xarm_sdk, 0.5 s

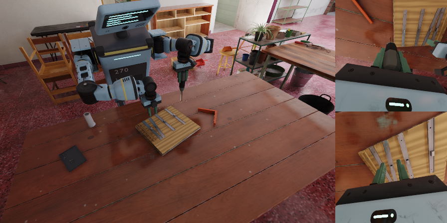R 449 45 100, 0 0 -100, -12 99 0, 31. L 419 264 264, 0 -1 -100, 1 -100 1, 34. Base. Camera 1180 -156 766, -70 29 -66, 40 91 -3
right.set_servo_cartesian([449.1, 44.6, 99.6, 179.7, 0.1, -172.9])
right.set_gripper_position(236)
left.set_servo_cartesian([418.7, 264.2, 263.8, 179.6, 0.1, 0.5])
left.set_gripper_position(260)
base.move(0.0, 0.0, 0.0)

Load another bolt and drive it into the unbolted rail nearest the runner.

right.set_servo_cartesian([448.4, 43.5, 100.1, 179.6, 0.2, -172.9])
left.set_servo_cartesian([417.8, 262.7, 265.8, 180.2, -0.3, 0.5])
left.set_gripper_position(0)
base.move(1.0, 0.7, 0.0)
